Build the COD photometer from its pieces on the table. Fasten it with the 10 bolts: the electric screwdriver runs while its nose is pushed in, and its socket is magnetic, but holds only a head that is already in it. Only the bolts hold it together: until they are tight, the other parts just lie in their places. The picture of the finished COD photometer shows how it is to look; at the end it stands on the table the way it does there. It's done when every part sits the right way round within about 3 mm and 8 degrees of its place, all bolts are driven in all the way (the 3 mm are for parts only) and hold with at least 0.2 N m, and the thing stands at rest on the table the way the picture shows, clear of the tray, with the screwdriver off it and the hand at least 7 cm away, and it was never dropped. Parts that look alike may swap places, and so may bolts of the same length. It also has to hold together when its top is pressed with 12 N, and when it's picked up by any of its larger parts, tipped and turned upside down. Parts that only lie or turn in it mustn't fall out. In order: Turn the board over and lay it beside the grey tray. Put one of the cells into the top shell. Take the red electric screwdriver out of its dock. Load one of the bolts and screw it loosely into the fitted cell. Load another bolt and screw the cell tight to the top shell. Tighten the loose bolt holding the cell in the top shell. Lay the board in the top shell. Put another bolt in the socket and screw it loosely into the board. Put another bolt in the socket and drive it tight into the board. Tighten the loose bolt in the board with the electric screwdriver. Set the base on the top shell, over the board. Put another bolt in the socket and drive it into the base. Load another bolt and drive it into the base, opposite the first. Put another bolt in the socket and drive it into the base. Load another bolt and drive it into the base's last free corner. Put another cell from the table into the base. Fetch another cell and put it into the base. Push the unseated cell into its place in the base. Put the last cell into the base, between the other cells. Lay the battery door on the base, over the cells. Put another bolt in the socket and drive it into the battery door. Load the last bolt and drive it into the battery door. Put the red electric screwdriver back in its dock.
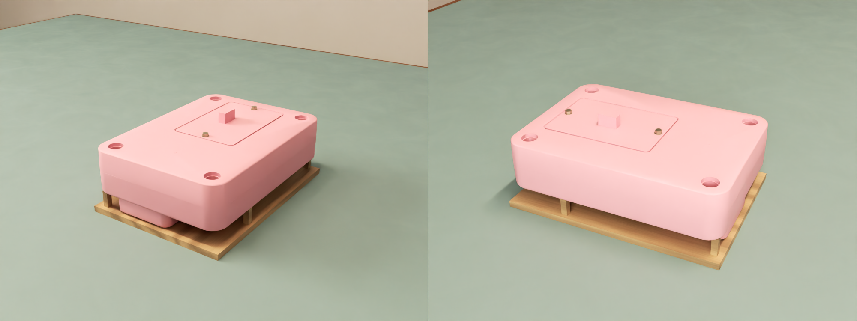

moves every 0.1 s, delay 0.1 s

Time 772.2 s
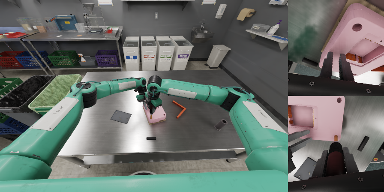C546 R514635349499600500553500415030e603583324 L508659369527587458585500553014e432580329

hold
hold
hold
hold
Re494535491
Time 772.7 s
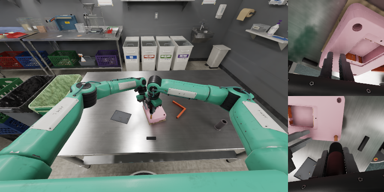C546 R514635349499600500553500415030e603584324 L508659369527587458585500553014e432581329

hold
R501504500
R501503500 L500501500
R501502499 L499503500
R500502499
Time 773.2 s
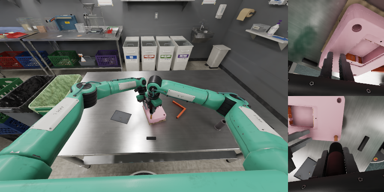C546 R514635349499600499553500415030e602592322 L508660369527587458585500553014e432581329

R500501499
R500500499 L500500499
R500499500
R500497500
R500494500
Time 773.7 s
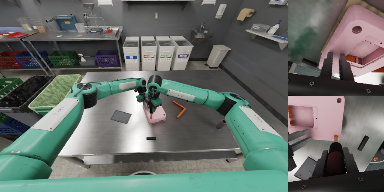C546 R514635349499600499553500415030e602591322 L508660369527587458585500553014e433581329

R500490500
R500488499 L499500499500500500500
hold
hold
R499498499
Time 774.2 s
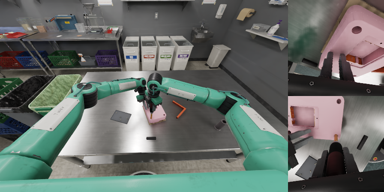C546 R514632349500600500553500415030e602590322 L507660369527586457585500553014e433581328

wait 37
R500498499
R500491499 L499492500
R500482499 L498481502
R500474499 L497471504
R500469499e501474507 L495468504e497482503
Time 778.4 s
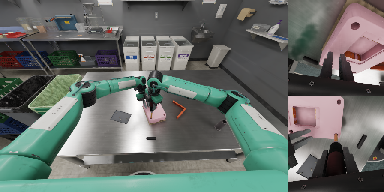C546 R514626348500600500553500415030e602587323 L507654370526587458585500553014e431578329

R500471499e502471508 L484479501503494506500
R499476499499500500500 L469495496507486513503
R498486499 L461507492508478516500e463478497
L463508491507472516495
L469509492504468515500
